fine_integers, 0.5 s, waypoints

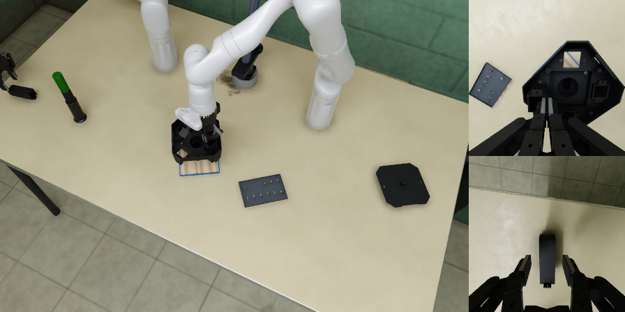R 451 -769 836, -1 11 -99, -99 -13 0, 50. L 407 50 936, 0 1 -100, -24 -97 -1, 1. Camera 1017 433 1987, -47 -22 -85, -43 90 1
45130,-76945,83560,-23063,20223,1219,5030,40712,5022,93576,-31054,3791,-13,128

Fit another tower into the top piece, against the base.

45129,-76951,83562,-23038,20218,1224,5030,40743,5025,89369,-31064,3797,-86,0
